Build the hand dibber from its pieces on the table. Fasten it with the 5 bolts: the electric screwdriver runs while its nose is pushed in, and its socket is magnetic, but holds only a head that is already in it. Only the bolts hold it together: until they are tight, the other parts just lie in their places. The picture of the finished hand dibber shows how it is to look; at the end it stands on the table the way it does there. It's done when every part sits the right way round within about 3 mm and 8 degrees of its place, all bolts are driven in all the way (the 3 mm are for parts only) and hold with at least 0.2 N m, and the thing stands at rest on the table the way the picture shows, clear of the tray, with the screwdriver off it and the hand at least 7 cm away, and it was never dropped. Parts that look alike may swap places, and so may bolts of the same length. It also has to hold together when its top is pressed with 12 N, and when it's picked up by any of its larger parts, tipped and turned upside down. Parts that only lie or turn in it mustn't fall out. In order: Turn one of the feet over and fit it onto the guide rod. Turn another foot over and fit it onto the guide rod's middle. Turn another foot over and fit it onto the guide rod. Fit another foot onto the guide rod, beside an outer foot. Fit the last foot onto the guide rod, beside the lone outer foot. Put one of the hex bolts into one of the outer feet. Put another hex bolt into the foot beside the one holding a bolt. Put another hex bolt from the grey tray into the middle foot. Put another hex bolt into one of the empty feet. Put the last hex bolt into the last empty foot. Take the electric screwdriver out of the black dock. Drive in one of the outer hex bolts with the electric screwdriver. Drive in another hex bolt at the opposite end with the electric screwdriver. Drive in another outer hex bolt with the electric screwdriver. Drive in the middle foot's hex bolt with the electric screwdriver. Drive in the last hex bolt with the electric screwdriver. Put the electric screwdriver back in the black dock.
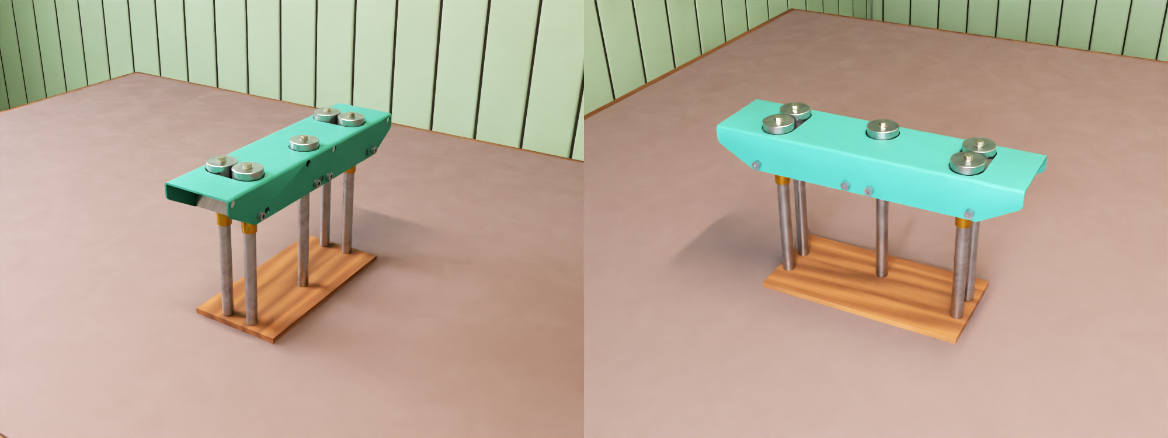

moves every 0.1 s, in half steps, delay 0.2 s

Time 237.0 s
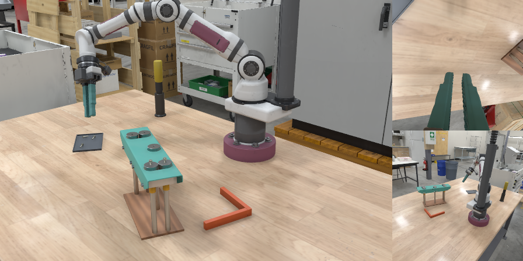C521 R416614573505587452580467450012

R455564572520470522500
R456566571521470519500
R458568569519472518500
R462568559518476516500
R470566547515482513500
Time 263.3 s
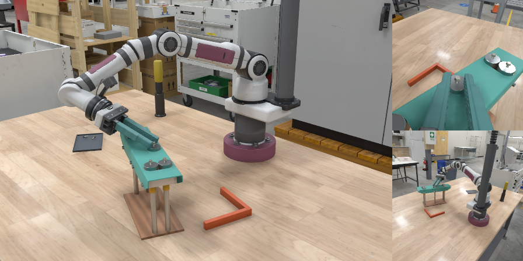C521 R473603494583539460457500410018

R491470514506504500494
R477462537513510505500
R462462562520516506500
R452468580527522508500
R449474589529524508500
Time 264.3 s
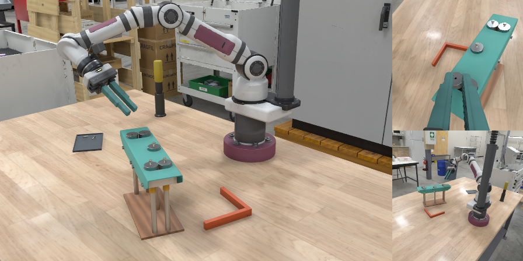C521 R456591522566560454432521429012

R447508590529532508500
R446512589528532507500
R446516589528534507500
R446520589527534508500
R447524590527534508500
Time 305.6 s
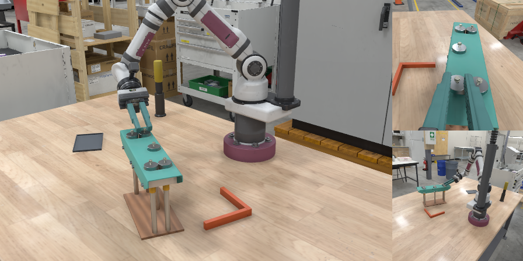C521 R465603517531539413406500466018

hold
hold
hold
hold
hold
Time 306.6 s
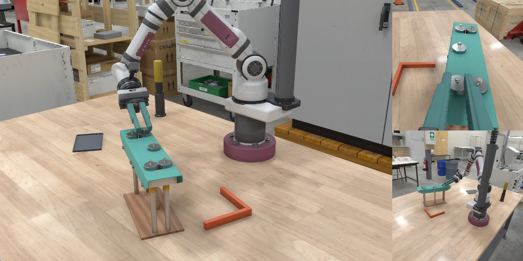C521 R465603517531539413406500466018

hold
hold
hold
hold
hold
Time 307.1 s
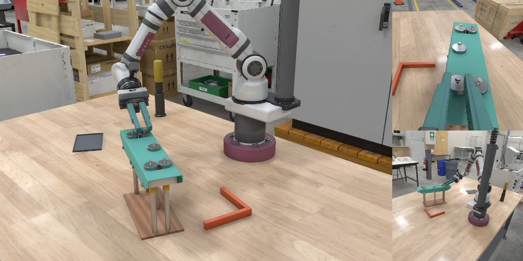C521 R465603517531539413406500466018

hold
hold
hold
hold
hold
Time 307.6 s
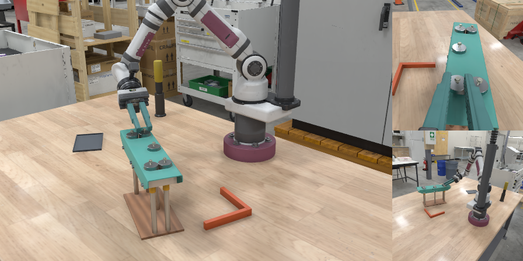C521 R465603517531539413406500466018

hold
hold
hold
hold
hold
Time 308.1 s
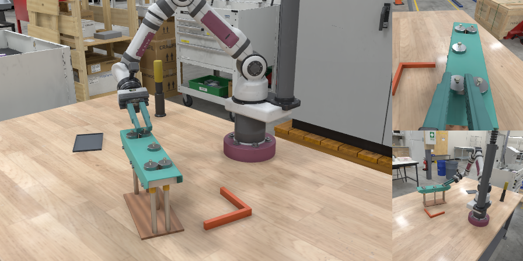C521 R465603517531539413406500466018

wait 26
R500490503501498501500
R500476506501496501540
R502468526508488509540
R504466554516478518540
R504470581525466524500
R505480596530458527500
R503486606532452528500
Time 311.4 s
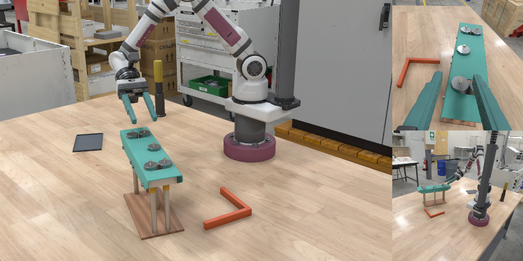C521 R465597522535546419409496459051

R503490609530448527500
R503492609529446525500
R503492609529444522500
R502494610529442519500
R500496612528440518500
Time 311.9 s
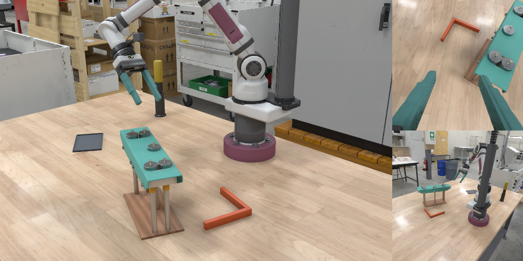C521 R466593549547573451435491425063

R502496613525438515500
R502496613525436512500
R502496613527436508500
R500496612524434505500
R500498609523434501500
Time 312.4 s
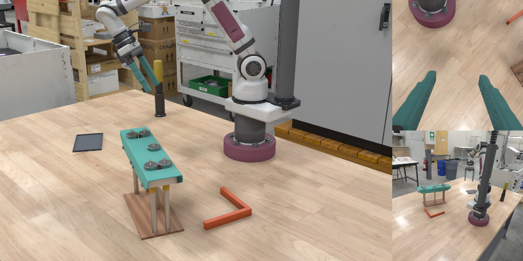C521 R467591577548587494481503402063

R500500609524434499500
R500500612524432497500
R499502610521432494500
R497504612520432489500
R497506609520434487500
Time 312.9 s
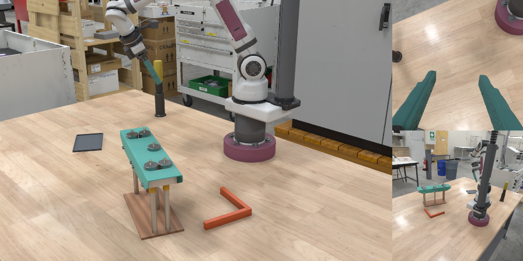C521 R467591606538585536537521410063

R496506607522434485500
R495506606522434482500
R495510606522434480500
R496512605521434478500
R498514603521436475500
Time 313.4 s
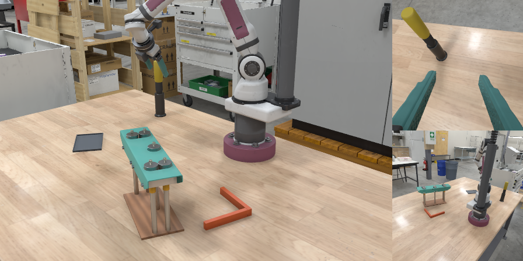C521 R466593634518573565582525449063

R496516602521436472500
R496520596519442471500
R497524588518450475500
R498524568512464483500
R497522544506480492500
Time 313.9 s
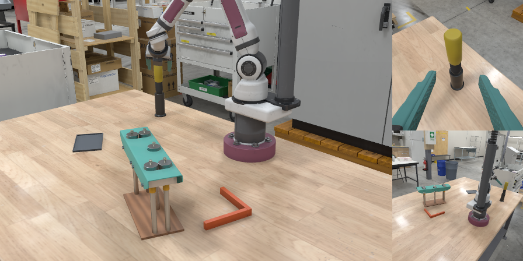C521 R465597661492560579600508504063

R495514524503492497500
R498508510
hold
R500500500
hold
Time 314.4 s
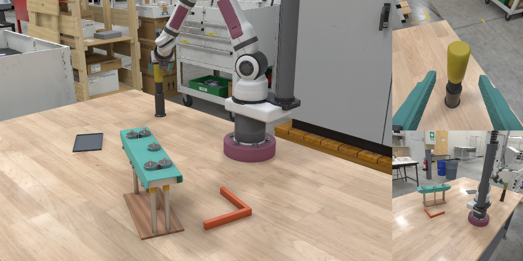C521 R464601671483557581598499521063

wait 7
R500504503
R498510510
R495520518
R492526527
R490530534
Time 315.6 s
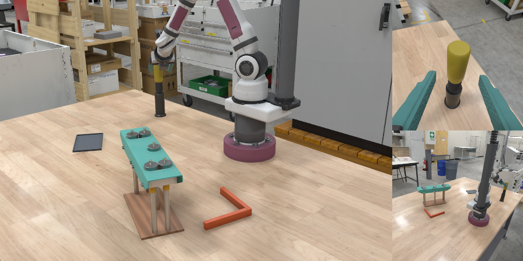C521 R464602672483557581598499521063

R490528536
R493524534
R495518527
R497512517
R498506507
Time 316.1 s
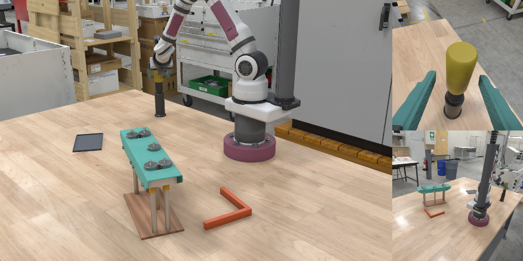C521 R462609680483557581598499521063

R500502503
hold
R500500500500500500460
R500500500500500500460
R500500500500500500460
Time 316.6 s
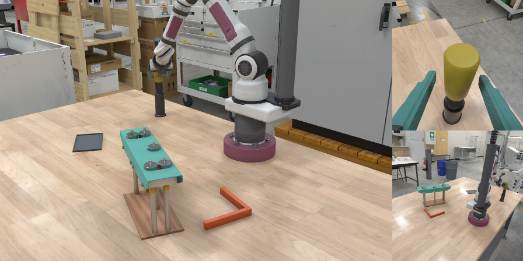C521 R461611683483557581598499521063

hold
R500500500500500500460
R500500500500500500490
R500500500500500500490
R500500500500500500490
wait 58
R500498500
R500486500
R500468500
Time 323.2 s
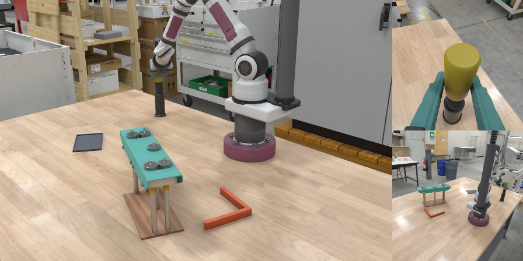C521 R461611683483557581598499521035

R499444499
R499428499
R500420500
R500418500
R499418493501498499500
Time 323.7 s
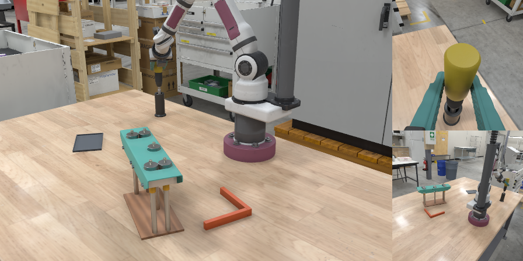C521 R461599683483557580598499521035

R498422480503496500500
R498438448503490500500
R495456415504484502500
R493468395504480502500
R494474391503478500500
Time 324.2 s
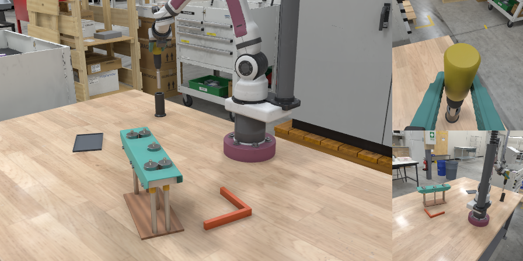C521 R461581675479556580597499526035

R494478391503478500500
R494480394503480500500
R494482394501480501500
R493480395500478500500
R493480395500478500500
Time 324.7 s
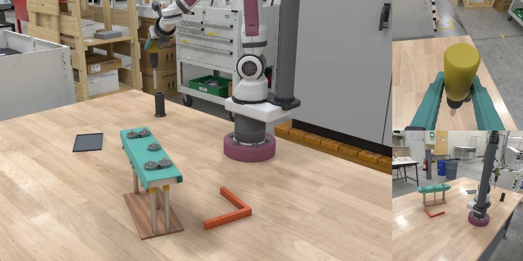C521 R460575650466553578591498541035

R494480394500478500500
R494482394501478501500
R495482395500478500500
R494482396500478500500
R494482394500478500500
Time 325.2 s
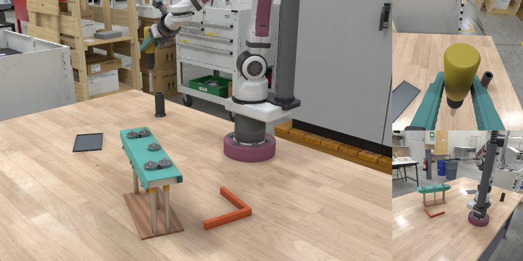C521 R459569620450551570581498559035

R494484394500478500500
R491484394499476501500
R491484396499476501500
R491484396499478499500
R493484395499478499500
